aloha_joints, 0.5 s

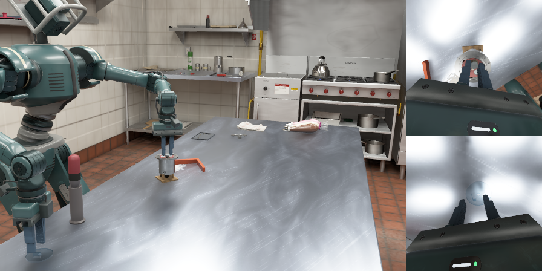R joints 70 76 -97 79 -89 63 -11, 405 -527 42, 0 0 -100, -25 97 0, 39. L joints 75 31 -88 92 -103 85 3, 481 121 116, 0 -1 -100, -84 -53 1, 17. Torso joints 407. Base. Camera 1097 -1270 553, -31 92 -24, 95 32 1
[1.315, 0.544, -1.529, 1.600, -1.795, 1.482, 0.055, 0.15, 1.221, 1.321, -1.698, 1.378, -1.560, 1.095, -0.192, 0.36, 0.407, 0.000, 0.000, 0.000]

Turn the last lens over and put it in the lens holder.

[1.300, 0.541, -1.537, 1.591, -1.808, 1.466, 0.052, 0.11, 1.221, 1.321, -1.698, 1.378, -1.560, 1.095, -0.191, 0.36, 0.407, 0.000, 0.000, 0.000]
